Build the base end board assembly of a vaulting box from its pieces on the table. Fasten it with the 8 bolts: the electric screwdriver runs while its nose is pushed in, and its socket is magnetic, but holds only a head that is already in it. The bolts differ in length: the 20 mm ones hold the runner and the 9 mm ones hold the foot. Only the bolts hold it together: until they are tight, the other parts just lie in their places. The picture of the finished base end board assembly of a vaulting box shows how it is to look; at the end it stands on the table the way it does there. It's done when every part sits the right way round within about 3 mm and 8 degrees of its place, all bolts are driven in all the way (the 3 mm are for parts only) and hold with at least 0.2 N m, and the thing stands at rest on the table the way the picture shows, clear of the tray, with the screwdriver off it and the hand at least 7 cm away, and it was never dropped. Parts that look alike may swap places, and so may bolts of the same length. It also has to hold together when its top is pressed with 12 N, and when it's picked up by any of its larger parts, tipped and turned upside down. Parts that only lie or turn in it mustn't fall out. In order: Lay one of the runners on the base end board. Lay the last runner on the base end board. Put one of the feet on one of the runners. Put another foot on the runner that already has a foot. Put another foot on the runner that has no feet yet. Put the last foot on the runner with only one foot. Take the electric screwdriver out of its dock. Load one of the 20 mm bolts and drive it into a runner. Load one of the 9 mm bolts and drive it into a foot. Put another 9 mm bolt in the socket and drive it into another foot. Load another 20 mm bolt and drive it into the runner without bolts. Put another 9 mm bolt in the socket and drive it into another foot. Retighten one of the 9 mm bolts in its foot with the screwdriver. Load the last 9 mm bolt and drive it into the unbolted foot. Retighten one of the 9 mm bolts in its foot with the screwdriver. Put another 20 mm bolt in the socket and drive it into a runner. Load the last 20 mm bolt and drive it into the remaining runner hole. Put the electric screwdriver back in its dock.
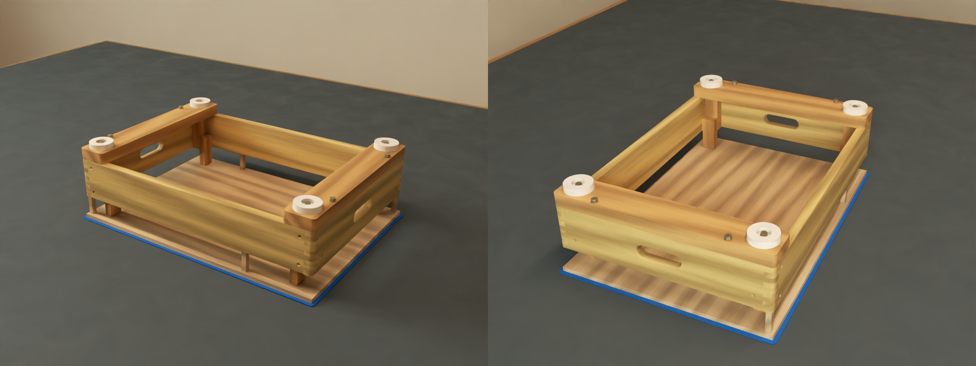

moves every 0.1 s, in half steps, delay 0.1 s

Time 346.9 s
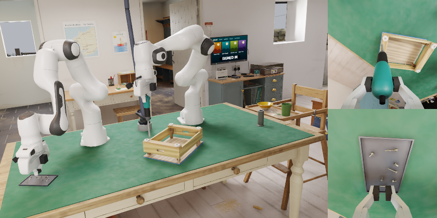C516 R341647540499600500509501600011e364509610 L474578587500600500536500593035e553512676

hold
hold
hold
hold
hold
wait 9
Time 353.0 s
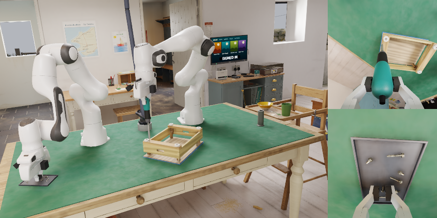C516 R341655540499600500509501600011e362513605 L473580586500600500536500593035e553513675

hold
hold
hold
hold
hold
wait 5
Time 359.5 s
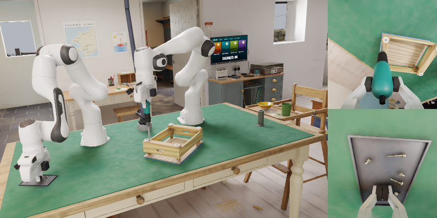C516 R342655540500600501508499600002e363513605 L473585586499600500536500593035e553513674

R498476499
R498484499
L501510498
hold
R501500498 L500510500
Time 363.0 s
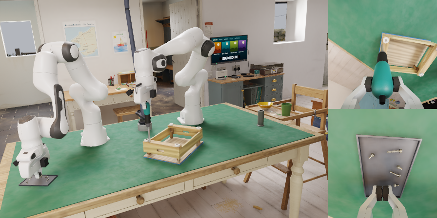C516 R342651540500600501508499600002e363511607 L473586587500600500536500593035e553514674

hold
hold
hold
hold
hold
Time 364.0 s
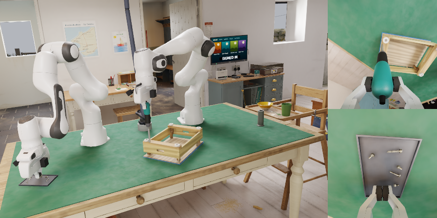C516 R342651540500600501508499600002e363511607 L473586587500600500536500593035e553514674

hold
hold
hold
hold
hold
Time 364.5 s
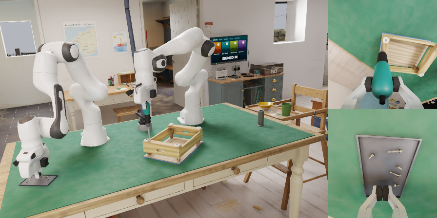C516 R342651540500600501508499600002e363511607 L473586587500600500536500593035e553514674

hold
hold
hold
hold
hold
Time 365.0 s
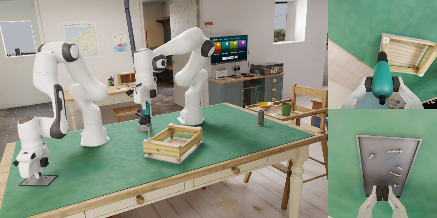C516 R342651540500600501508499600002e363511607 L473586587500600500536500593035e553514674

hold
hold
hold
hold
hold
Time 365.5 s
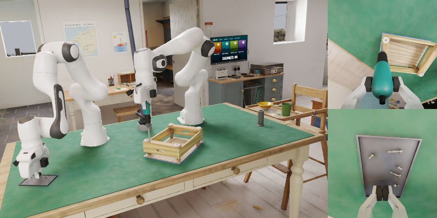C516 R342651540500600501508499600002e363511607 L473586587500600500536500593035e553514674

hold
hold
hold
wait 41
L500504500
L500498500
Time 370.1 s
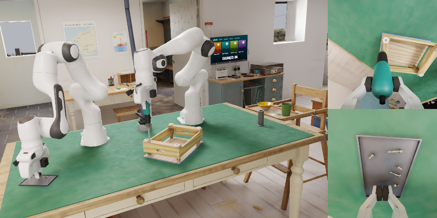C516 R342651540500600501508499600002e363511607 L473586587500600500536500593035e553513674

L500494500
L500496500
L501494498
L501492498
R501492503 L500484500
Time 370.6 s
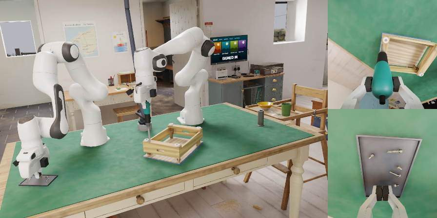C516 R342651540500600501508499600002e363511607 L473586587500600500536500593035e553513674

R501476503501500498500 L500470500
R512458508502498494500 L492452504
R536452523507494486500 L478432507
R563454537511490476500 L459416515
R585462547513488469500 L441412524
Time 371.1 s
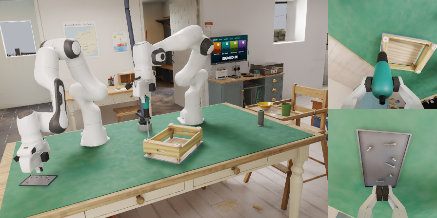C516 R347643543507600503505496600002e366505616 L470574588499600500536501593035e550511677

R597468551513488464500 L430414524
R597470551513486462500 L425420520
R595470550514486460500 L428432517
R598470552512486460500 L439448517
R600468552510488459500 L453470513
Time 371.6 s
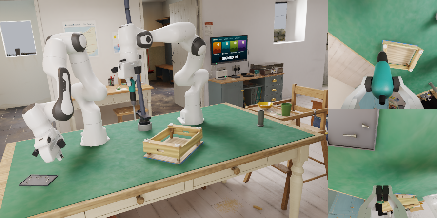C516 R371635556536592516491486599002e372499625 L453554593500600500536500593035e538512675

R600466552510488459500 L476500508
R598466552510488459500 L492518504e505506493
R597466551510488459500 L499514502
R593466550508490458500
R594464552506490458500
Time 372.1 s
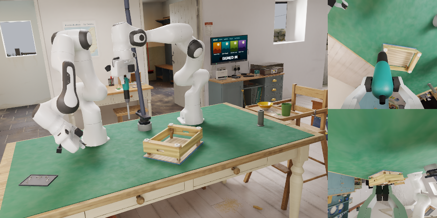C516 R397626569563573528475485596002e377497631 L448554595500600500536500593035e537514674

R596464553506492458500
R596466553506492458500
R595468550506492458500
R593468548505494457500
R594470546504496459500
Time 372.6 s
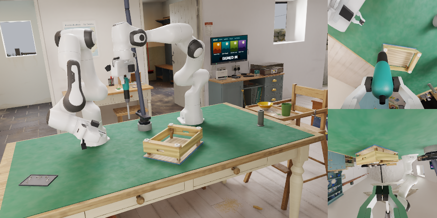C516 R422617583582545536463493593002e381496633 L448554595500600500536501593035e537514674

R596478547504496465500
R588488544503498473500
R575498535502500484500
R558504527503500492500
R540504518
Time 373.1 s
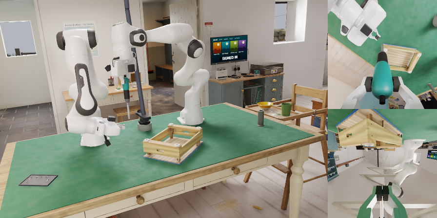C516 R444613593589523538460500592002e384497630 L448554595500600499536501593035e537514674

R524502511
R511500504
hold
hold
hold
hold
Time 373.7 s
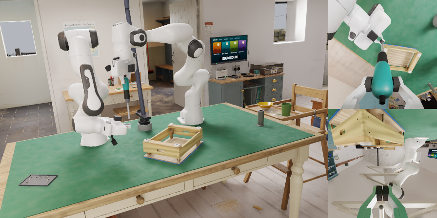C516 R448614595589523539460500592002e385497630 L448554595500600499536501593035e537514674

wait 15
L499506502500494500500
L501520504500482500500
L501526504500478500500
L501522503500484500500
L500514500500492500500
L502506501500496500500
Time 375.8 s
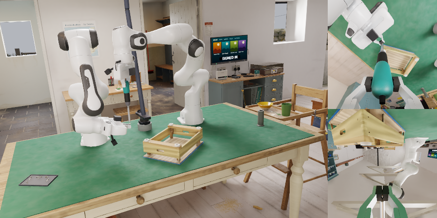C516 R448614595589523539460500592002e385497630 L448559596500600499523501597035e538513675

L500502500
hold
hold
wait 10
L499500502
L497502501500502500500
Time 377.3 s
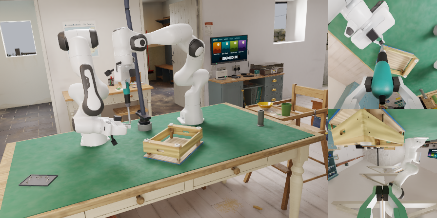C516 R448614595589523539460500592002e385497630 L448560596500600499522501597035e538513675

L500504500500514500500
L501502498500526500500
L501500498502532501500
L500500500500534500500
L500500500499534502500
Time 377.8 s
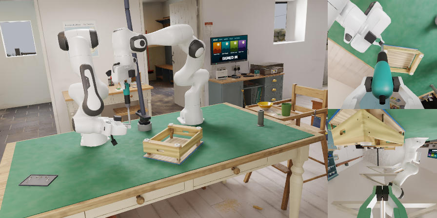C516 R448614595589523539460500592002e385497630 L448561596500600500544500590035e539514674

L500498500499534502500
L501498498500534500500
L500498500500534500500
L500498500500522500500
L502500501
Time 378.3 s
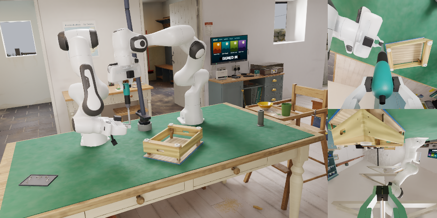C516 R448614595589523539460500592001e385497630 L448561595500600500568500573035e540515672

hold
hold
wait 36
R500500500500500500514
hold
hold
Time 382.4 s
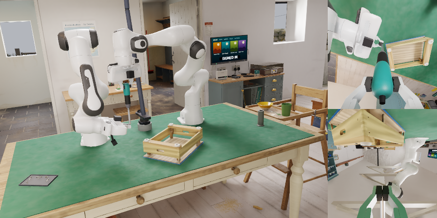C516 R448614595589523539460500592003e385497630 L448561596499600500568501574035e540514673

hold
hold
hold
R494498498 L503496499
R482496491 L511496498
R464492481497500501500 L525502496
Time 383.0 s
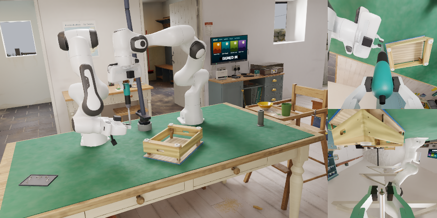C516 R447613594589523539460500592016e385497630 L449561595500600500568500573035e541514673

R440490471493498502500 L546520495e538492507
R420494461483496505500 L564538493
R408506455474494508500 L574546488
R402518453464490513500 L569546490
R400526454456486516500 L553546495
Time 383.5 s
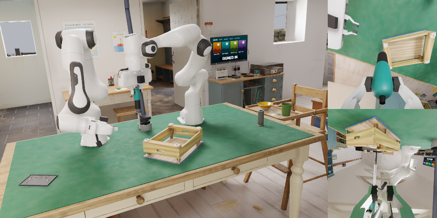C516 R426614585586535537456514589016e380496632 L465571593499600499568501573035e552511676

R400528454454482518500 L532542499
R401530450454480518500 L513534500
R400532446455478520503 L504524499
R400532448457476521500
R401530450457474521500
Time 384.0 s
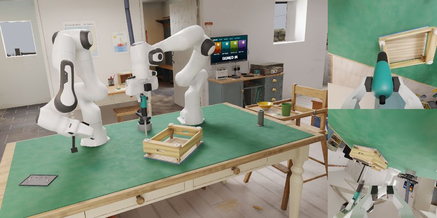C516 R399621572572562531437539568019e376497630 L469579593500600500568500574035e554512676

R401528455459472521495e477504492 L500498500
R403530455460470524500
R401530455462470525500
R400528454464468523500
R400524452466466524500
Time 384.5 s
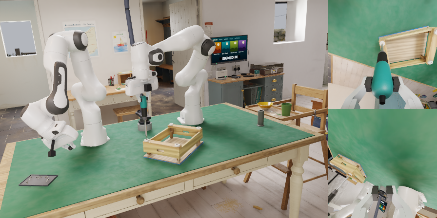C516 R373629560551583522416543532014e370499627 L469579593500600500568500574035e554512676

R404524453467464527500
R407526452469464527500
R405528452472464526503
R401526450473462529500
R401526450475462529500
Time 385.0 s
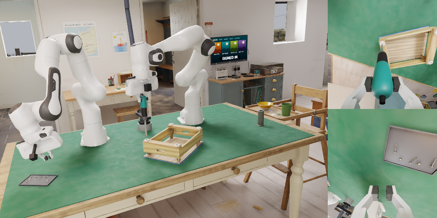C516 R348635548524596511404525492014e363503621 L469579593500600500568501574035e555512676

R405526452479462529500
R415530459484464528503e466526469
R437538467488474523503
R461544478491484514496
R484542490495492507500
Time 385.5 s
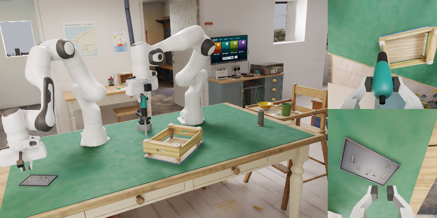C516 R328644538503600502407503464017e355510613 L469579593500600500568500574035e555512676

R494530498
R503516499
hold
hold
hold
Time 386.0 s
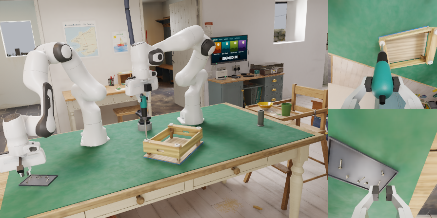C516 R328648538501600501407502463013e354512610 L469579593500600500568500574035e554512676

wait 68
R500504500 L498502499
R500518500 L498514499
R502532501498502499500 L500522500
R501534503 L502516501
R502524501 L500506500
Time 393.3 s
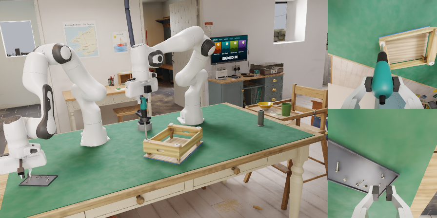C516 R328652538501600501407502464013e353515608 L469582593500600500568500574035e555513675

R502512501
hold
hold
R500500500
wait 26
R498502499499502502500 L501498498
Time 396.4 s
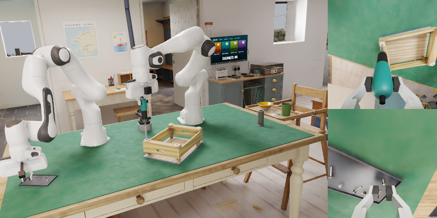C516 R328654538501600500407501464013e352516607 L469583593500600500568500574035e555513675

R498506499 L503500499
R498508499500502500500 L503502499
R498506499500502500500 L503502499
R498504499 L501502498
R501504498 L501504498
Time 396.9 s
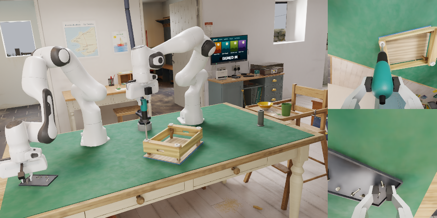C516 R328656538501600500406501465013e352517606 L469583592500600500568500574035e555513675

R498504499 L500504500
R500504500
hold
R500502500
hold
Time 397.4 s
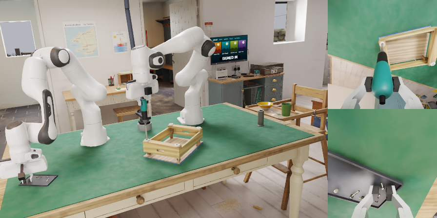C516 R327657538501600500406501465013e352517605 L469583592500600500568500573035e555513675

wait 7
L500500500
L500496500
L500494500
L500492500
hold
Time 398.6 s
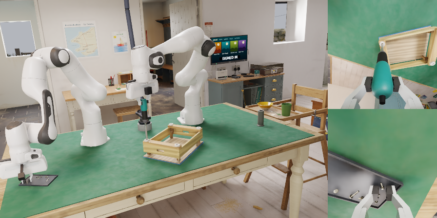C516 R327657538501600500406501465013e352517605 L469583592500600500568500574035e555513675

hold
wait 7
L499500502
L497502501
L497504501
L500504500
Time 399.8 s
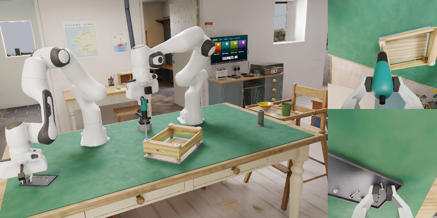C516 R327657538501600500406501465013e352517605 L469583593500600500568500574035e554513675

L500504500
L500502500
L500502500
hold
hold
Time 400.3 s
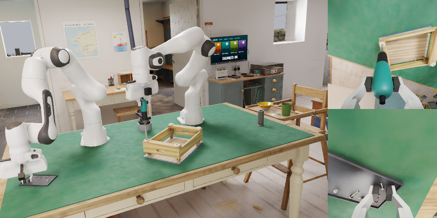C516 R327657538501600500406501465013e352517605 L469584593500600500568500574035e555513675

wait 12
L502498501
L502500501
L502502501
L500506500
L500508500
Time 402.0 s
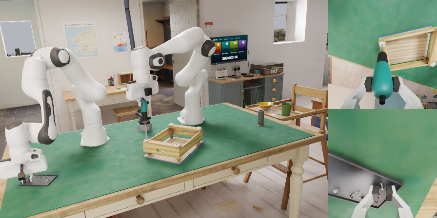C516 R327657538501600500406501465013e352517605 L469584593500600500568500574035e555513675

L502508501
L502510501
hold
L501510498
hold
